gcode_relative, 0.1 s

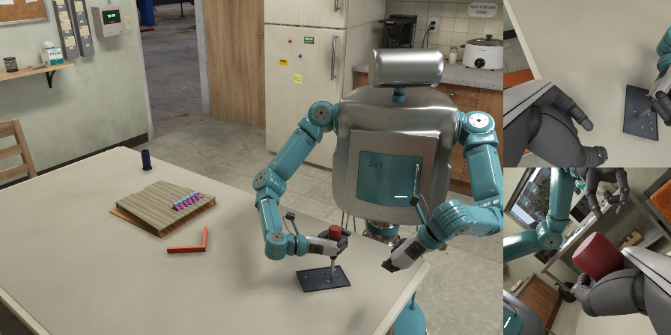R 380 -99 141, -87 50 -3, 50 86 -7, 0, tips 35 65 102, 20 39 66, 6 39 65. L 510 35 178, -66 -34 -68, -74 44 50, 14, tips 15 -26 124, 15 -68 125, 7 -44 74. Base. Camera 1511 18 899, -85 -31 -43, -34 94 -3

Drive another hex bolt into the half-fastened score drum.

T2 G91 G1 X0.0 Y0.0 Z0.0 A0.0 B0.0 C0.0 S14.2
